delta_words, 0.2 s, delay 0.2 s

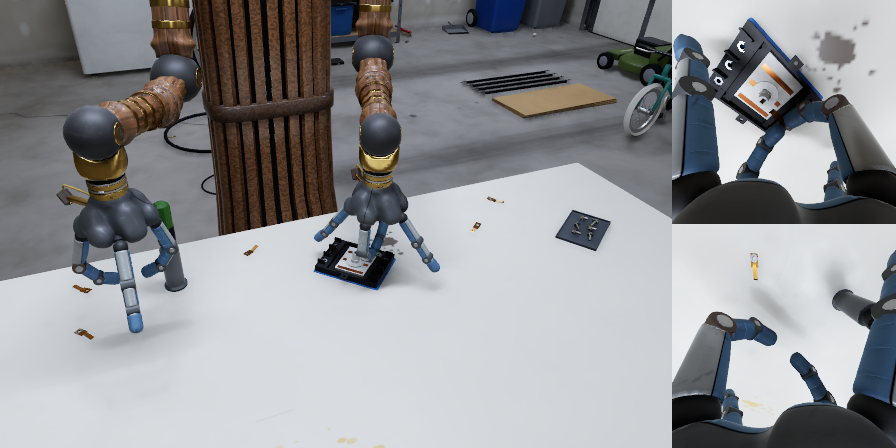R -361 615 739, 0 100 0, 93 0 36, 33, tips 0 -27 163, 145 0 158, 0 26 163, -143 0 160. L 88 699 931, 0 100 0, 41 0 91, 7, tips 0 14 162, 132 0 169, 0 -13 162, -137 0 166. Base. Camera 745, 0 56 83, 100 -1 0

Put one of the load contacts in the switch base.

R near 1 open 1t500500500i500500500m500500500r496500496 L down 5 tipaway 0 close 3t500499499i506500495m500502499r499500499 B500500500
